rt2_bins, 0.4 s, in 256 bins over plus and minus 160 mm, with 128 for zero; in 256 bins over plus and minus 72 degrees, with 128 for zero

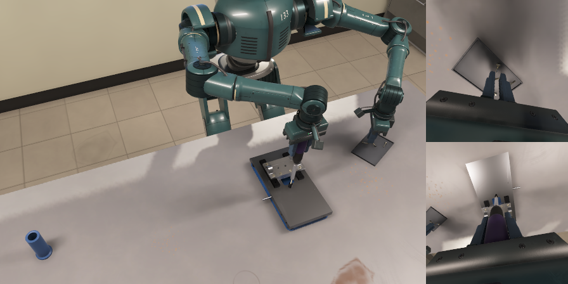R 518 -69 223, -7 0 -100, 1 -100 0, 34. L 431 314 35, 0 -1 -100, -85 53 0, 11. Base. Camera 1119 -560 1091, -62 23 -75, 35 94 0

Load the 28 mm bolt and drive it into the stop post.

0 128 128 125 128 128 128 255 128 128 128 128 128 128 231 128 128 128
